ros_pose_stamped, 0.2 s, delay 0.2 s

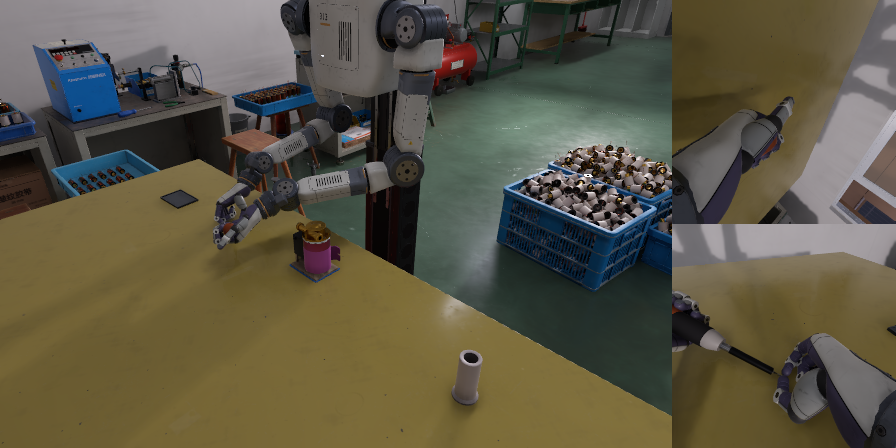R 444 -135 4, 30 53 -79, 87 -48 0, 0, tips 19 40 106, 19 57 107, 6 45 63, -10 43 56, -22 42 51. L 573 -18 118, 81 -53 25, -44 -27 86, 0, tips 66 -95 80, 22 -50 83, 5 -48 82, -12 -44 79, -30 -52 78. Base. Camera 1007 976 712, -57 -65 -50, -74 67 -2
right_pose: {position: {x: 0.4438, y: -0.1351, z: 0.0045}, orientation: {x: -0.815, y: -0.480, z: -0.279, w: 0.164}}
right_gripper: {position: 0.0000}
right_thumb: {thumb_x: 0.0190, thumb_y: 0.0401, thumb_z: 0.1058}
right_index: {index_x: 0.0188, index_y: 0.0566, index_z: 0.1074}
right_middle: {middle_x: 0.0063, middle_y: 0.0449, middle_z: 0.0628}
right_ring: {ring_x: -0.0104, ring_y: 0.0430, ring_z: 0.0558}
right_little: {little_x: -0.0217, little_y: 0.0421, little_z: 0.0509}
left_pose: {position: {x: 0.5727, y: -0.0175, z: 0.1180}, orientation: {x: 0.591, y: 0.154, z: 0.533, w: 0.585}}
left_gripper: {position: 0.0000}
left_thumb: {thumb_x: 0.0657, thumb_y: -0.0949, thumb_z: 0.0798}
left_index: {index_x: 0.0219, index_y: -0.0503, index_z: 0.0831}
left_middle: {middle_x: 0.0050, middle_y: -0.0479, middle_z: 0.0822}
left_ring: {ring_x: -0.0117, ring_y: -0.0444, ring_z: 0.0788}
left_little: {little_x: -0.0299, little_y: -0.0522, little_z: 0.0782}
base: {forward: 0.0000, left: 0.0000, turn_left: 0.000}

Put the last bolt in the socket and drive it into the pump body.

right_pose: {position: {x: 0.4438, y: -0.1348, z: 0.0048}, orientation: {x: -0.815, y: -0.480, z: -0.279, w: 0.164}}
right_gripper: {position: 0.0036}
right_thumb: {thumb_x: 0.0182, thumb_y: 0.0334, thumb_z: 0.1059}
right_index: {index_x: 0.0178, index_y: 0.0606, index_z: 0.1074}
right_middle: {middle_x: 0.0063, middle_y: 0.0435, middle_z: 0.0722}
right_ring: {ring_x: -0.0104, ring_y: 0.0407, ring_z: 0.0621}
right_little: {little_x: -0.0217, little_y: 0.0390, little_z: 0.0583}
left_pose: {position: {x: 0.5725, y: -0.0180, z: 0.1179}, orientation: {x: 0.593, y: 0.156, z: 0.531, w: 0.585}}
left_thumb: {thumb_x: 0.0651, thumb_y: -0.0949, thumb_z: 0.0801}
left_index: {index_x: 0.0220, index_y: -0.0500, index_z: 0.0800}
left_middle: {middle_x: 0.0050, middle_y: -0.0477, middle_z: 0.0786}
left_ring: {ring_x: -0.0117, ring_y: -0.0445, ring_z: 0.0757}
left_little: {little_x: -0.0298, little_y: -0.0523, little_z: 0.0777}
base: {forward: 0.0000, left: 0.0002, turn_left: 0.000}
